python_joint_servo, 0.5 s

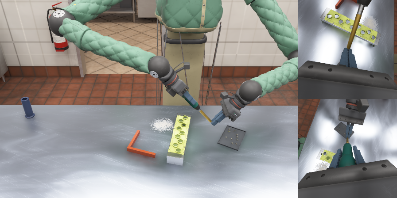R joints 67 49 -89 112 -87 44 -60, 678 -59 236, 1 66 -75, 91 30 28, 34. L joints 32 37 -52 105 73 -67 136, 681 54 120, 1 -61 -79, -100 0 0, 2. Torso joints 845. Base. Camera 1618 -223 877, -83 -1 -56, -1 100 0
right.servo_j([1.177, 0.854, -1.552, 1.959, -1.522, 0.769, -1.054])
right.gripper.move(0.034)
left.servo_j([0.563, 0.650, -0.913, 1.827, 1.268, -1.161, 2.370])
left.gripper.move(0.002)
torso.move(0.845)
base.move(0.000, 0.000, 0.000)

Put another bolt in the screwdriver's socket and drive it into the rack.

right.servo_j([1.178, 0.857, -1.548, 1.957, -1.510, 0.776, -1.070])
right.gripper.move(0.000)
left.servo_j([0.562, 0.651, -0.912, 1.827, 1.269, -1.160, 2.369])
left.gripper.move(0.000)
